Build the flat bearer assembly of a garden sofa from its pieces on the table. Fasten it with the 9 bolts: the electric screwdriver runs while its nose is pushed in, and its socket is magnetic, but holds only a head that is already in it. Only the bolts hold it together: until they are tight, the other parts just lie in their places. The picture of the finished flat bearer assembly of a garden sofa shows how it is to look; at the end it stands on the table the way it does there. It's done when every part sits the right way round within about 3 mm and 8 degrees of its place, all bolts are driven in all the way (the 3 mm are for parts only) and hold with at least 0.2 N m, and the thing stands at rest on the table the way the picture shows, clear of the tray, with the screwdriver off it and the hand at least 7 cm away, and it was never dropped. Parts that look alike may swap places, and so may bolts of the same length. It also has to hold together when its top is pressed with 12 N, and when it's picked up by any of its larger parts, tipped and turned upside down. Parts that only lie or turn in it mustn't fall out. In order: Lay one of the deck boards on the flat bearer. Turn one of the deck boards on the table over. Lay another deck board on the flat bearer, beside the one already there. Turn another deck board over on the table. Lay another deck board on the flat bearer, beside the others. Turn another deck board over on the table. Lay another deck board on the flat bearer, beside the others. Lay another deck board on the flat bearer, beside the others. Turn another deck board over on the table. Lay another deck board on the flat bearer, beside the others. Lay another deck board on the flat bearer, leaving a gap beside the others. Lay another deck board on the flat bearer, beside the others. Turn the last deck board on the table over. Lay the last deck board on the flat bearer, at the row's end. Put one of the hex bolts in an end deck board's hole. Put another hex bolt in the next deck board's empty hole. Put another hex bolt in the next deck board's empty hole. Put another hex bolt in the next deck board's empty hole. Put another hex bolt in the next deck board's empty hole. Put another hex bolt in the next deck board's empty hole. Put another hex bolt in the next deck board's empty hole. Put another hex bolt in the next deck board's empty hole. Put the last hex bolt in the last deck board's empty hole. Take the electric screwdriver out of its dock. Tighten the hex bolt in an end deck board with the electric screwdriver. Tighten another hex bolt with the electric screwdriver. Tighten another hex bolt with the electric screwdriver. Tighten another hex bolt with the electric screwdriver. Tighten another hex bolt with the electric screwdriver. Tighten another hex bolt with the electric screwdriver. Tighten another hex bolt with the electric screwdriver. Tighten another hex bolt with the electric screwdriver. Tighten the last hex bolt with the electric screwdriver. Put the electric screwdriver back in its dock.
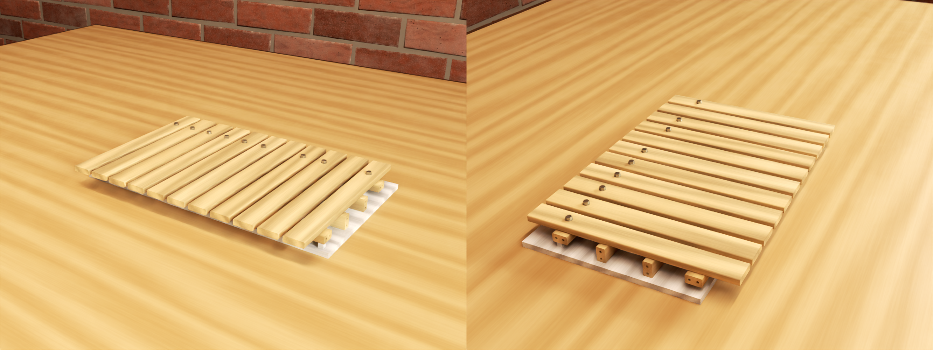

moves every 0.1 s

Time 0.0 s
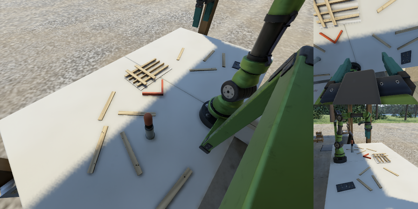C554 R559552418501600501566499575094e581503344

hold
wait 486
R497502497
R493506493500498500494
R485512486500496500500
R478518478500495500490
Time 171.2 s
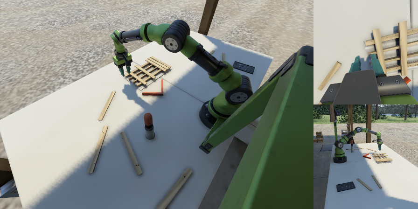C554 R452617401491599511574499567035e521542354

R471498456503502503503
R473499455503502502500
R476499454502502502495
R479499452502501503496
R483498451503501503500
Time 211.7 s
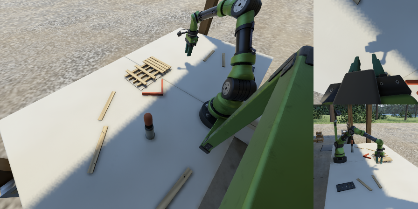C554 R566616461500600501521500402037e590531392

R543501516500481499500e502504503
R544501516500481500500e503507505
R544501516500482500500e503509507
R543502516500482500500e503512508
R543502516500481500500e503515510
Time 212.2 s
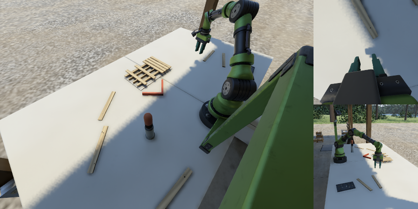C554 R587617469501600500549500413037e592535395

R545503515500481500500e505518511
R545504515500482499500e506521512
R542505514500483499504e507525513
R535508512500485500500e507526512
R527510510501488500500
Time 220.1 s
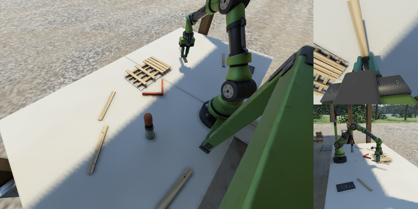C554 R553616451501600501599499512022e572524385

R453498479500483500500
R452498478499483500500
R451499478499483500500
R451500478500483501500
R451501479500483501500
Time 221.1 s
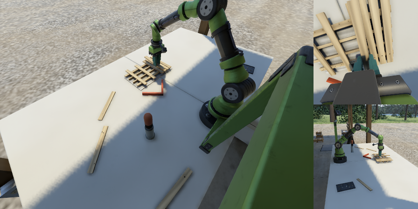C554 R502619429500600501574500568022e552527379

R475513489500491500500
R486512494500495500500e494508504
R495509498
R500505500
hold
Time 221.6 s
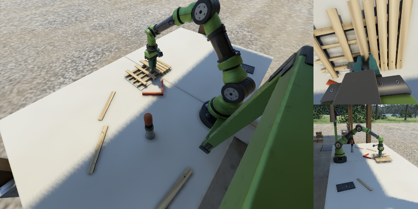C554 R497624427500600501569499572022e549531380

hold
R500500500
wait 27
R500501501
R500503501
R500505501
R500506500
R500505500
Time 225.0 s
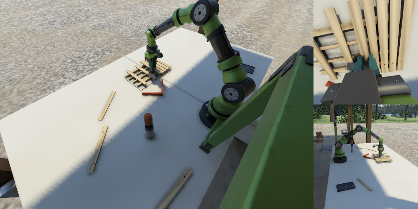C554 R497625427500600501569499572022e548532381

R500503500
hold
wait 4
R500500500500500500515
R500500500500500500507
hold
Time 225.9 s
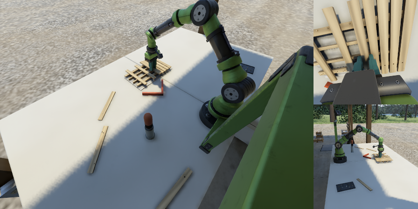C554 R497626427500600501569499572022e548532381

hold
hold
hold
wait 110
R500496499
R498492497500501499504
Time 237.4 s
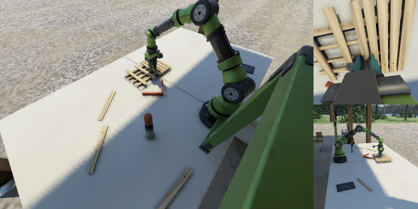C554 R497625427500600501569499572029e548532381

R494487488498503498500
R489485478496505497500
R484487467495507495500
R481490459493509494505
R478492454492510494500
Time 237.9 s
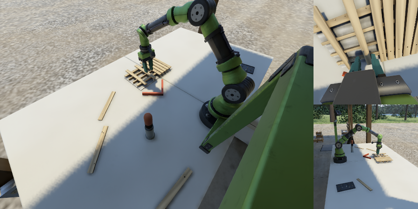C554 R490619411508599491578499563034e544530375

R477493452492510494500
R477495451491510494500
R478495452491510494500
R477497452490510494500
R475497453490510495500
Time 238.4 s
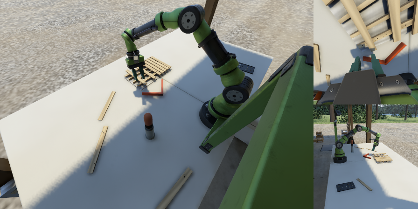C554 R477616385515595473588499547034e535533369

R474497453490510496500
R473497453491510496500
R474498453490510496500
R475499453490510497505
R475499453490510498500
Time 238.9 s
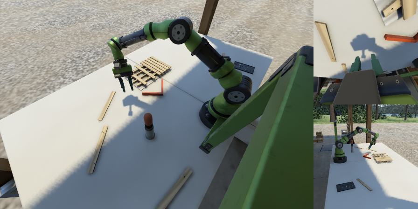C554 R464615360515588454595499530034e526540364

R475500452490510498500
R475501452490510498500
R475502452489510498500
R473501454489510499500
R472502454490510499500
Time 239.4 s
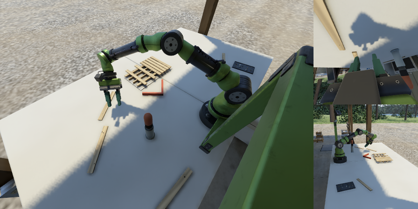C554 R450616334508577436599500512039e519547358

R472502453490511499500
R473504454490510500500
R477507461491509501500
R482510470493507501500e494514496
R490510482496504501500
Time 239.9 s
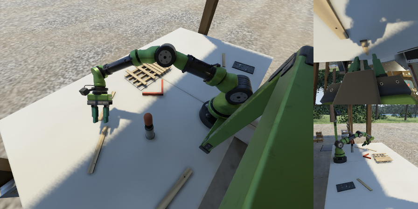C554 R438619314498566425600500497039e514556353

R495508492498502501500
hold
hold
hold
hold
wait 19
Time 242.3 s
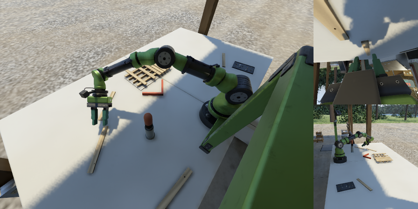C554 R438621313497565424600500496039e513558353

R501503500
R502507499
R502513499
R503517498
R503519498
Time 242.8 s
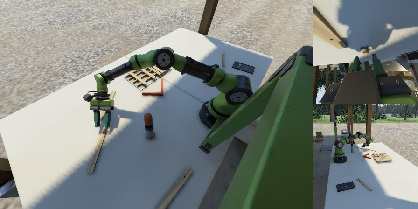C554 R439627312497565424600500496039e513559353

R502518499
R501513499
R501507499
R500502500
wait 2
R500502500500500500461
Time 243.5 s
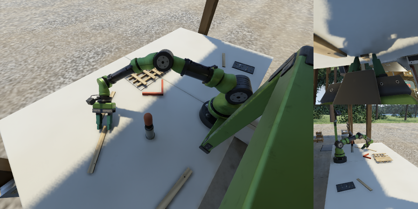C554 R439631312497565424600500496039e512562354

hold
hold
R500502500501500500500
hold
hold
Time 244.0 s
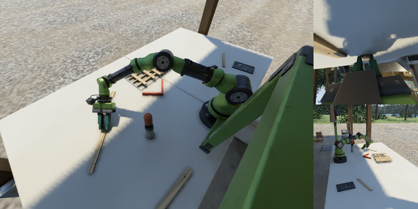C554 R439631312497565424600500496022e512562353

hold
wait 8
R500499499
R501494499501500500500
R500483500503500500500
R500470501508499500500
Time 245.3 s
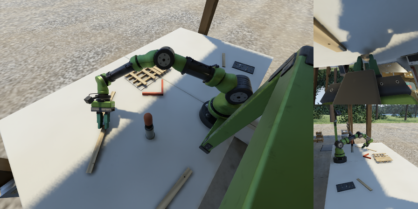C554 R439626312497568426600500496022e513559353

R500462504513498499500
R502458507516498499500
R503459511518497499500
R504463517519497500500
R505468522519496500500
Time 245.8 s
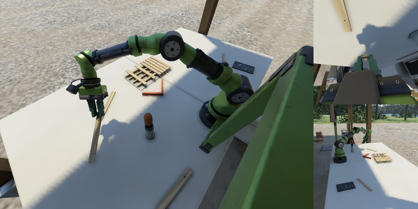C554 R441605318500587451600500500022e517543344

R505470526518496500500
R506471528518496500500
R507472529518496500500
R507473531519496501500
R507476532519496501500
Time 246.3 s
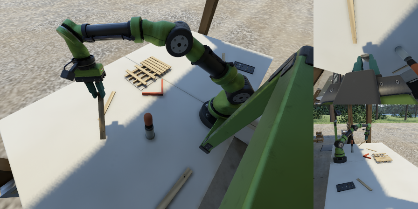C554 R444590334501599484600501508022e521536339

R507478533519496501500
R507481534519495502500
R507483535519495502500
R506485535518496502500
R506487534518496502500
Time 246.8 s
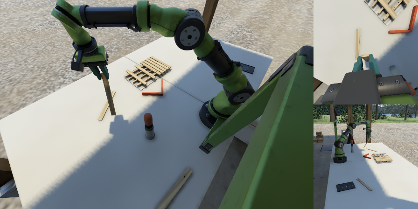C554 R447580352497598518599500516022e526529335

R506490534519496503500
R506493533519496503500
R506496532518496504500
R506499531518496504500
R507502530518496504500
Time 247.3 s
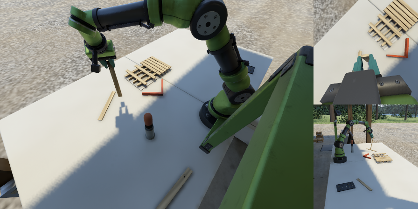C554 R450578370488586549597500524022e533521332

R506505528518496504500
R505507526518496505500
R504512522517497505500
R504517517516497505500
R506519505511497503500
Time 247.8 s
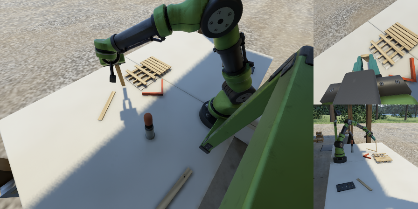C554 R453584381477566572595500530022e537518328

R510519486501498500500
R513517469492499498500
R515517457486500495500
R517523453482500493500
R517528454480500493500
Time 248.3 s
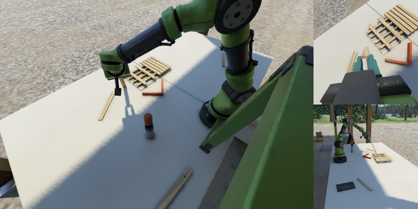C554 R460593362480579558595500533022e542515326

R515532458479500493500
R513535463480501493500
R512538468480501493500
R511541473480500493500
R509544478480500493500e485511519
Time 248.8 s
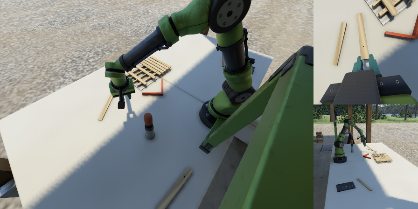C554 R466612345491596528595500532022e539516329

R507544482481500494500
R505541487483500495500
R502537492486500495500
R501529495489500496500
R501519497493500498500
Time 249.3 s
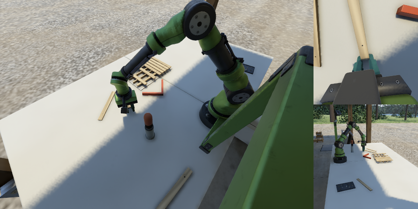C554 R468631339499600503595500532022e530525339

R501511498496500499500
hold
R500501500499500500500
hold
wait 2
R500500500500500500515
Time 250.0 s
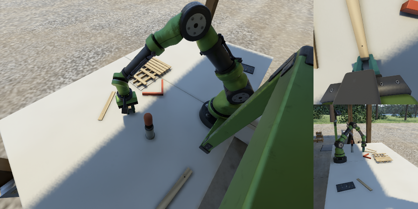C554 R469633339500600501595500532022e529526341

R500500500500500500510
hold
hold
hold
hold
R500499500
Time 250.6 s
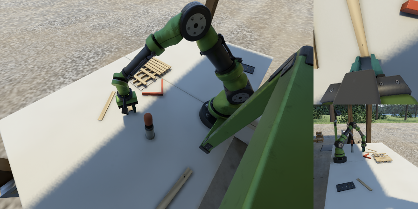C554 R469633339500600501595500532032e529526341

R499496502
R498492505
R495488514500500500505
R491486523500500500504
R488486531
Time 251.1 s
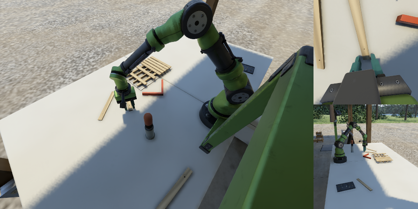C554 R466628345500600501595500532036e530526343

R487487536
R488488537
R489490534
R492493525
R495496516500500500505
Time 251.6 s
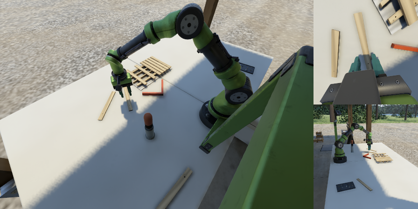C554 R460622362500600501595500532036e528529350

R498498508
hold
hold
hold
hold
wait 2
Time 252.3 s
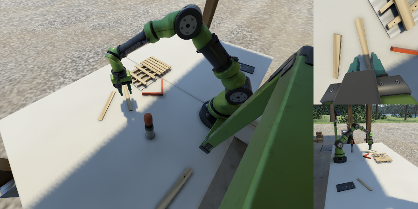C554 R460622364500600501595500532041e528530351

hold
R500500500500500500503
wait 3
R500500500500500500494
hold
hold
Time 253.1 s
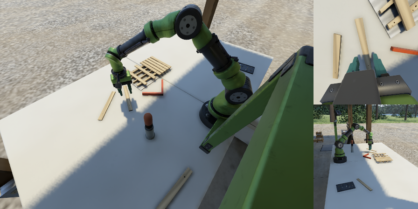C554 R460622364500600501595500532042e528530351

hold
hold
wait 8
R500502500
R499505501
R499510502500500500497
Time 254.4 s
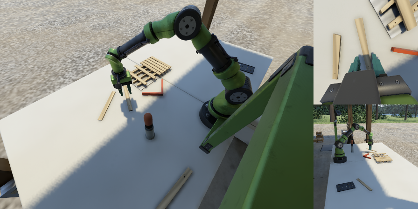C554 R460623364500600501595500532038e528530351

R500516503500500500507
R500519502
R500519502
R500515501
R500510501
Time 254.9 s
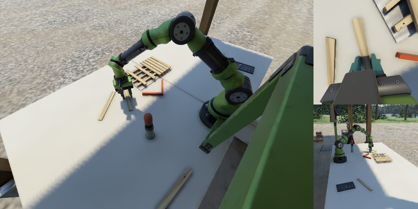C554 R460632365500600501595500532035e525534352

R500505501
hold
R500501500500499500503
hold
R500500500500500500496
hold
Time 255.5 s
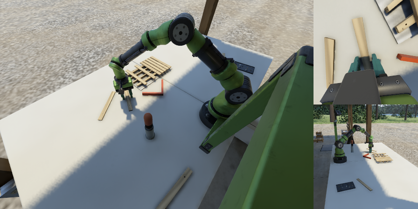C554 R460633366500600501594500533038e525535352

hold
R500499500500500500506
hold
R499499500
hold
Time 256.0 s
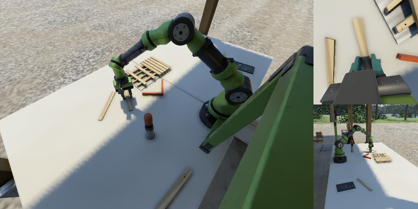C554 R460633366500600501595500533034e525535352

hold
hold
hold
hold
hold
hold
hold
hold
R500500500500500500479
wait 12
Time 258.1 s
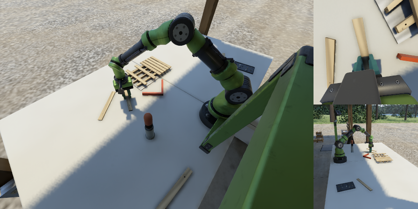C554 R459633366500600501595500533022e525535352

R500496500
R501491501
R503483506500499500500
R507478512500497500500
R512476523500495500500
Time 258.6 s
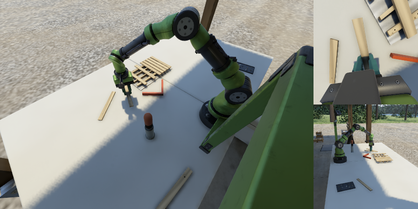C554 R461625369500600501593500536022e527531353

R515478533500493500500
R517482540500491500500
R518486542500490500500
R520490544500490500500
R522492546500490500500e514500522
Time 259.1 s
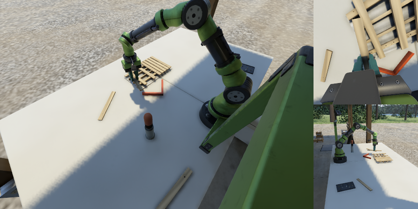C554 R471617391500600500586500551022e535527361

R521494547501490500500
R520496547501490499500
R520500547500490499500
R521504547500490500500
R520508543500491500500
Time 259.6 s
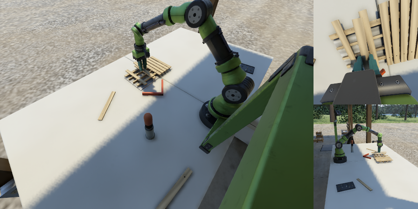C554 R482617417500600501575499566022e541530373

R517511539500492500500
R513514530501493500500
R508515520501495500500
R504512509
R502508503
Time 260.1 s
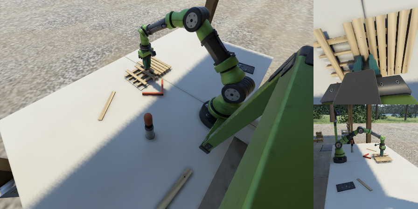C554 R487623428500600501569499572022e542537381

hold
R500501500
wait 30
R500501499
R500503499
R500505499
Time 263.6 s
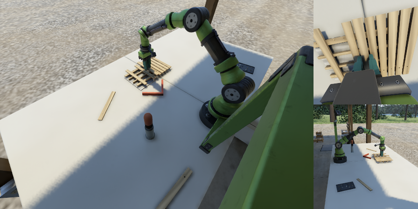C554 R487624428500600501569499572022e542537381

R500506499
R500504499
R500503500
hold
hold
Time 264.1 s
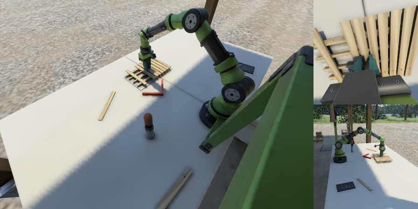C554 R487627427500600501569499572022e542538381

hold
hold
hold
hold
R500500500500500500515
R500500500500500500507
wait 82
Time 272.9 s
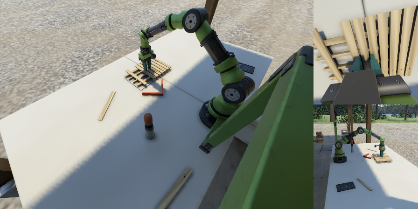C554 R487626428500600501569499572029e542538381

R501497500
R502493501
R510489503500502500500
R520486506500505500504
R533487508500507500500
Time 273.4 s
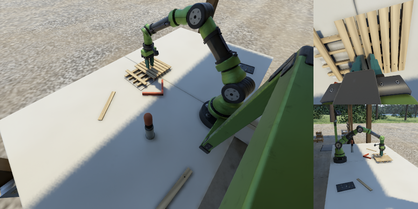C554 R492622429500600501572499570029e545534381

R543490510500509500500
R549493512500510500500
R551495513500511500500
R553496513499511500500
R553497513499511500500e528489502
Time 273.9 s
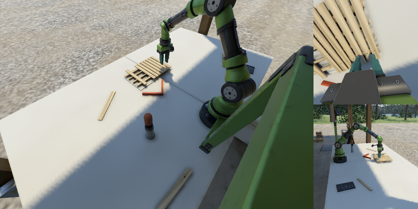C554 R521618436500600501584500554033e558524380

R553498514500510500500
R552498514500510500500
R552498514500511499500
R551499512500511499500
R551499512500510500500
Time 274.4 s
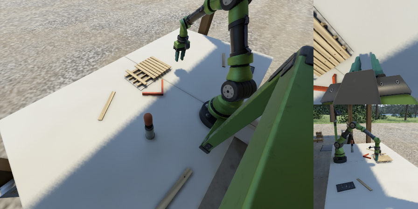C554 R546617442501600501593499538033e571520380

R551498513500510500504
R551498513500511500500
R551498513500511500500
R552499513500510500500
R551499513500510499500
